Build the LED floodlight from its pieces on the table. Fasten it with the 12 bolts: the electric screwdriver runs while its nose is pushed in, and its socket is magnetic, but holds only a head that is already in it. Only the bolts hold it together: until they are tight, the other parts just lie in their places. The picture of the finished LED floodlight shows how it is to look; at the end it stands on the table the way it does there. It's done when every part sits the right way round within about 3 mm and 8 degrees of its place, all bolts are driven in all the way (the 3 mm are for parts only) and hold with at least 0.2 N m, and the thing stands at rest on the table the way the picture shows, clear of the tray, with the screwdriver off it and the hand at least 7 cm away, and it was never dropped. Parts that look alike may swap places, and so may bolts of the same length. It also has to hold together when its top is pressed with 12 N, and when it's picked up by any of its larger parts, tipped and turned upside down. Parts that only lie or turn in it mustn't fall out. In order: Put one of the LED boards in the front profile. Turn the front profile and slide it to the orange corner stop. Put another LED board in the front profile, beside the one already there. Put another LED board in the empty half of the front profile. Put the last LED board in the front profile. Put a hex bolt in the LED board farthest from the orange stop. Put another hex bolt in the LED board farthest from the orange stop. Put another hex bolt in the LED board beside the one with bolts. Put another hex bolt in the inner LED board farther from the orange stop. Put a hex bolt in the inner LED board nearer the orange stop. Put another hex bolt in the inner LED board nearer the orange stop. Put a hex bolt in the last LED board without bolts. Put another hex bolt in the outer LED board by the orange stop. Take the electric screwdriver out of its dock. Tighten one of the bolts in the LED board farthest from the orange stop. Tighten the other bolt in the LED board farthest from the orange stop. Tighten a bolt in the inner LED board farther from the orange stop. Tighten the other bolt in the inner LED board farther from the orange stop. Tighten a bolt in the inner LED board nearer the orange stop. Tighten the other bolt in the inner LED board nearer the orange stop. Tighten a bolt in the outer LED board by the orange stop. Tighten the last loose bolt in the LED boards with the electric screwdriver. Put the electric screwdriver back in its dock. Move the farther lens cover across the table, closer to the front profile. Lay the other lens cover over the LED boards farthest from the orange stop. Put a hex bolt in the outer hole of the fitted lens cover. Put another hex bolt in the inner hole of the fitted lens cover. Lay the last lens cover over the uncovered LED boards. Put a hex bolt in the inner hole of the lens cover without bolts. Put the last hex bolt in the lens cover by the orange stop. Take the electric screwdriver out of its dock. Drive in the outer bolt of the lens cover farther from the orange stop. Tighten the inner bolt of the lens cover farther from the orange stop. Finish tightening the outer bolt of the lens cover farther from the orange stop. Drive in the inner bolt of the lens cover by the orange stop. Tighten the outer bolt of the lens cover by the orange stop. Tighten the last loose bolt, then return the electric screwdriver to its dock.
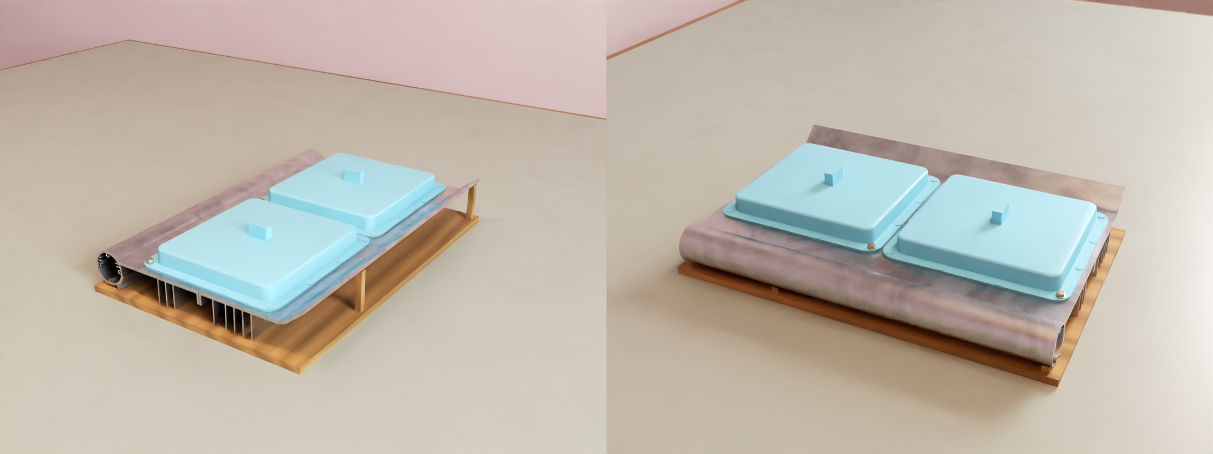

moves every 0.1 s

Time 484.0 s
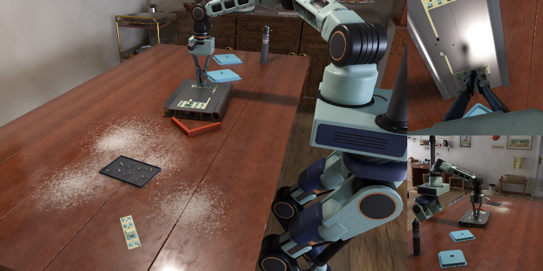C529 R497625587500600500403499526007e572532545

hold
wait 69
R500502500499500500514
R500502500499500500511
R500502500500500500500
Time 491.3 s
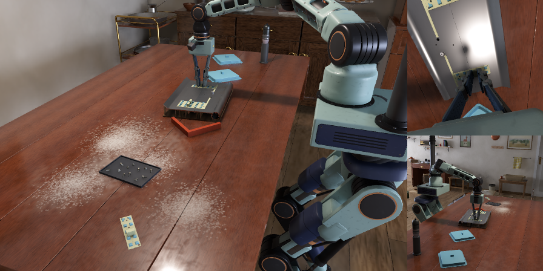C529 R497625587499600499403500526016e572533545

hold
R500500500
R500493498
R500484495
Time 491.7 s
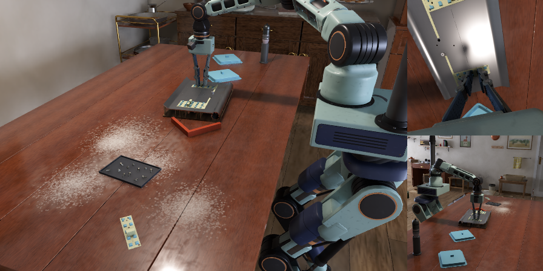C529 R497624586500600500403500526018e572532545

R497478481500502500500e505484496
R493478463500504500500
R491483451500505500500
R491488450500506500500
